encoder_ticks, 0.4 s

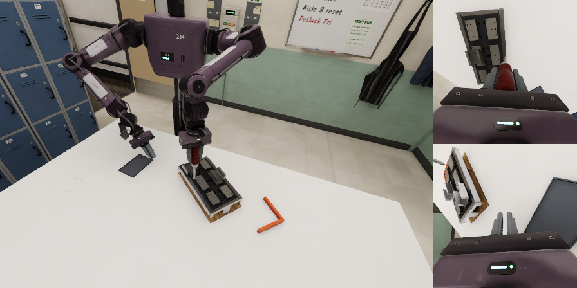R joints 47 53 -96 107 -11 -15 -68, 416 -59 74, 35 58 -73, 15 -81 -57, 8. L joints 106 25 -125 79 -65 19 -8, 567 182 236, 0 0 -100, 48 -88 0, 33. Torso joints 820. Base. Camera 1137 272 753, -79 -2 -61, -9 99 9
2579,2654,952,3260,1923,1875,1272,8,3253,2336,624,2945,1311,2263,1955,33,820,0,0,2048

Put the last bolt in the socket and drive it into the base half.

2595,2624,1024,3283,1627,1730,1726,9,3227,2353,598,2838,1319,2289,1694,23,816,0,0,2048
